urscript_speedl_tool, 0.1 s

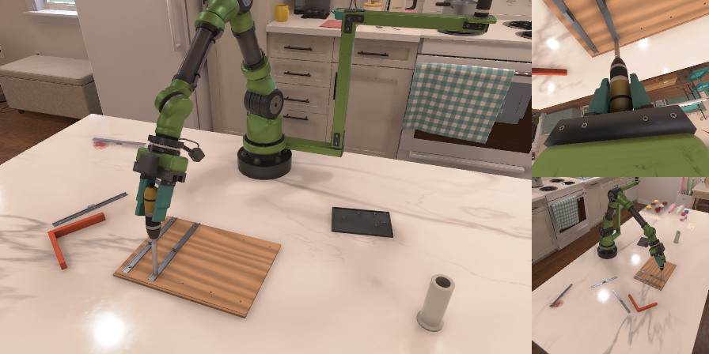R -233 475 610, -23 84 -49, 87 -5 -49, 35. Camera 632, 0 54 84, 100 1 0

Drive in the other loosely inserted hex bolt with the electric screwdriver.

speedl(in_tool([0.058, -0.010, -0.028, -0.08, -0.46, 0.02]), a=5)
rq_move(188)
